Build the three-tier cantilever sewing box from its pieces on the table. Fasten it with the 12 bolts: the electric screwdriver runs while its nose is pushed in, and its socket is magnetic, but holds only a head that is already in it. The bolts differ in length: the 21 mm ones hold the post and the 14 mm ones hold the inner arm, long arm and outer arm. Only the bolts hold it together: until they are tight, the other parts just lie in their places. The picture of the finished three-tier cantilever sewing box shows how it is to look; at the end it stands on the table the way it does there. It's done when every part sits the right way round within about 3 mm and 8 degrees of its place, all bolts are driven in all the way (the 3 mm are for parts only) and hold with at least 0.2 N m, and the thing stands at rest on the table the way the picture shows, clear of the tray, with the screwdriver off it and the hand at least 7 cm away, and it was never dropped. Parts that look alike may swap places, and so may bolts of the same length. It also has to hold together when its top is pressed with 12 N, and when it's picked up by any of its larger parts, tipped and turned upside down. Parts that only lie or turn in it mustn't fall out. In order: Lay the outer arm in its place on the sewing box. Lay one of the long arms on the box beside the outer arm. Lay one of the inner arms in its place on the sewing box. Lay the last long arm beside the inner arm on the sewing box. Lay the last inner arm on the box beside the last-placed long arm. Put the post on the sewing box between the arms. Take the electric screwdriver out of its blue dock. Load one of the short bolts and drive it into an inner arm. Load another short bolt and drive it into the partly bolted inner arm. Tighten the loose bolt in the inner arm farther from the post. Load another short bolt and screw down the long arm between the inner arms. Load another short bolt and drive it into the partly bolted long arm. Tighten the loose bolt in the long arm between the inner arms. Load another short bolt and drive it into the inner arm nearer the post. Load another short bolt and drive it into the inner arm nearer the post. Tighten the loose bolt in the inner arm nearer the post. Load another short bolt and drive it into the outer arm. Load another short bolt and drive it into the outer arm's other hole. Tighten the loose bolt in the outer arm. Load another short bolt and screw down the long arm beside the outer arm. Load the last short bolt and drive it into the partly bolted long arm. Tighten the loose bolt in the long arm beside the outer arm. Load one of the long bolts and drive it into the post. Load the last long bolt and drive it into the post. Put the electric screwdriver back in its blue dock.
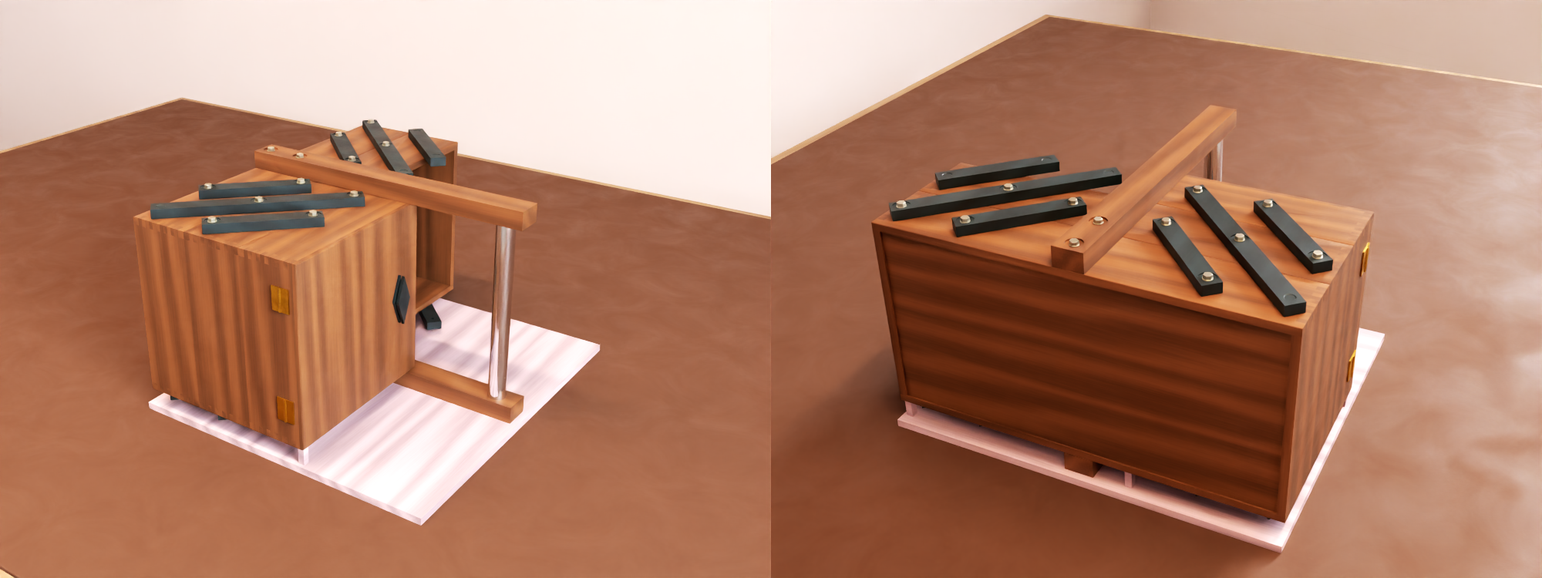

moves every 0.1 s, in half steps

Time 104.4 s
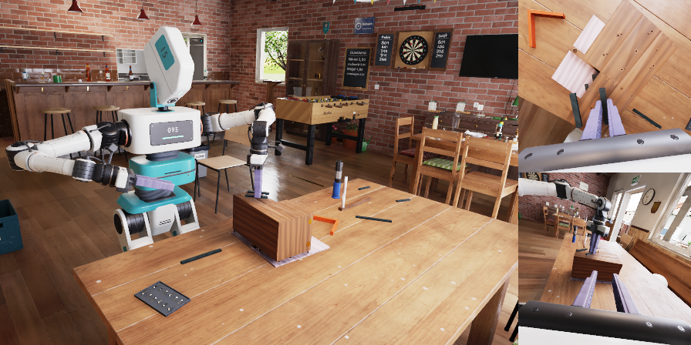C517 R430601524589533530538481409036e300582538 L502627572499600496483496401013e506555651

R493508478442492506500
R495510478442490508500
R493510478442488510500
R491508478444484513500
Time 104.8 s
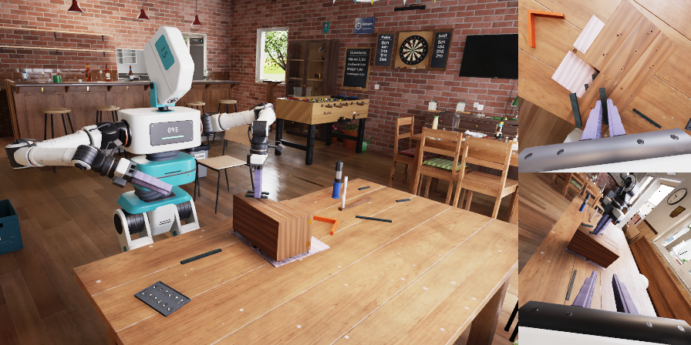C517 R428602520585549518546446429036e301581537 L502627571499600496483496401013e506555651

R491508478446482513500
R491508476446482515500e512492490
R491508478446480517500
R491508478448476517500
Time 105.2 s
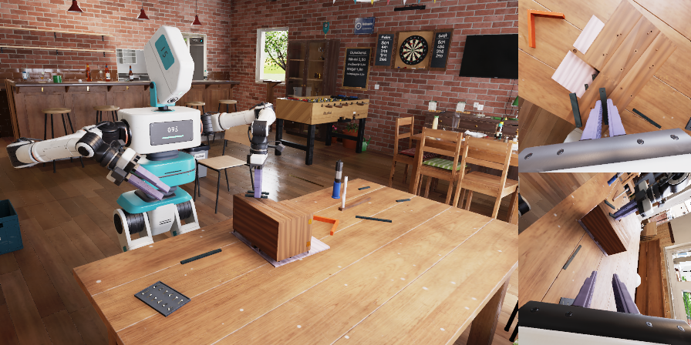C517 R426603515577563506561429464036e304580535 L502627571499600496483496401013e506555651

R489508476449474519500
R489508476451474521500
R491508476451472521500
R491508478453470523500
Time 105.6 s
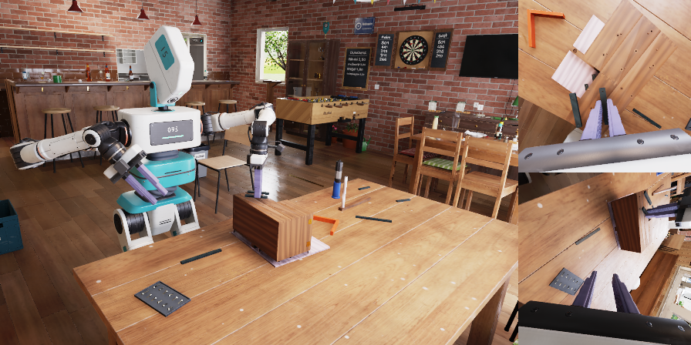C517 R424605511567574495574433505036e309580532 L502627571499600496483496401013e506555651

R489506478455470525500
R489506476457468527500
R489506476459466529500e532488485
R489506478461466531500
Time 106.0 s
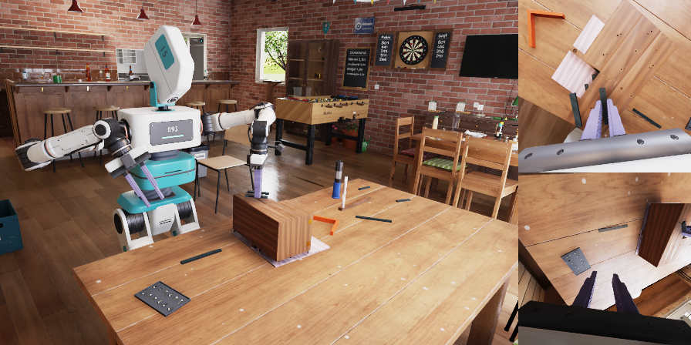C517 R422607507554583484579456543036e316579528 L502627571499600496483496401013e506554651

R489506478463466531500
R489506478467466531500
R491502480471470527500
R492500486477476521500
